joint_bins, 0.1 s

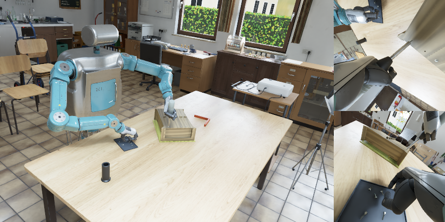R joints 53 36 -80 107 49 -41 22, 389 -11 20, -15 20 -97, 59 80 7, 4, tips 17 33 107, 18 61 108, 6 44 74. L joints 79 48 -81 107 48 -46 -63, 610 171 203, 89 14 -43, 10 86 51, 0, tips 37 -66 101, 19 -34 73, 5 -34 72. Torso joints 290. Base. Camera 1308 -997 841, -51 76 -40, 80 59 10

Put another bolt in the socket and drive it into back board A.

128 128 128 128 128 128 128 10 128 128 128 128 128 128 128 128 128 123 134 131 132 125 137 131 0 128 128 128 128 128 128 128 128 128 128 128 128 128
